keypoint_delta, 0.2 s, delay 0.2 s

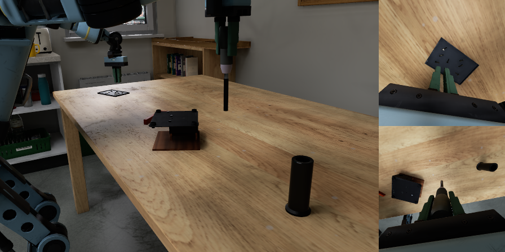R 84 65 755, 0 100 0, 49 0 -87, 35. L -379 284 1659, 1 100 -6, -96 3 29, 9. Base. Camera 356, -1 31 95, 100 2 0

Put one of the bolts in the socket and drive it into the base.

R500499500517500470483500530 L488503531494500516501501510
